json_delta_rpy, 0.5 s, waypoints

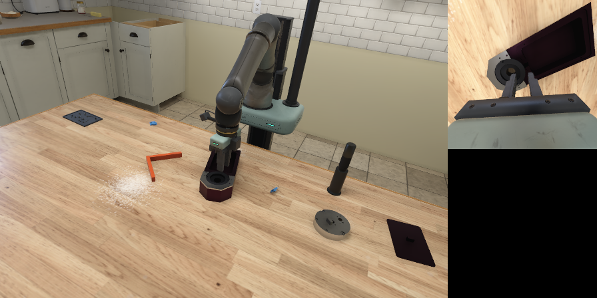R 653 117 87, -1 0 -100, -100 9 1, 25. Base. Camera 1339 419 617, -77 -34 -53, -45 89 8

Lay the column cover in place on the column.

{"arm": {"position": {"x": 0.0, "y": 0.0, "z": 10.0}, "rotation": {"roll": -0.1, "pitch": 0.0, "yaw": 0.0}, "grip": 0.20}, "base": {"forward": 0.0, "left": 1.1, "turn_left": 0.0}}
